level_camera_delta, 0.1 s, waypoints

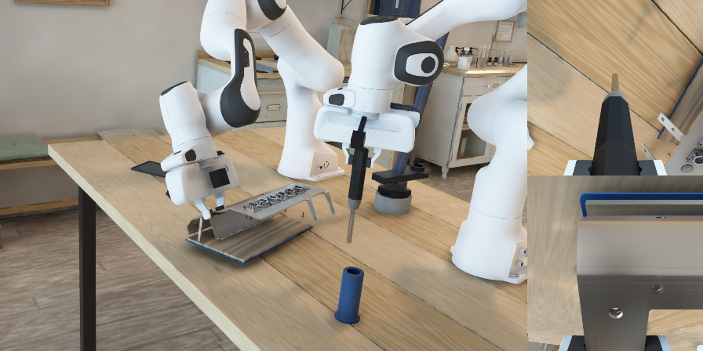R -66 493 1234, 38 87 -31, 53 6 84, 33. L 227 342 1198, 0 100 2, -96 0 28, 28. Camera 595, 3 31 95, 100 -8 0

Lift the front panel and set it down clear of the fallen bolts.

R496504497500501499467 L500499500500500500472
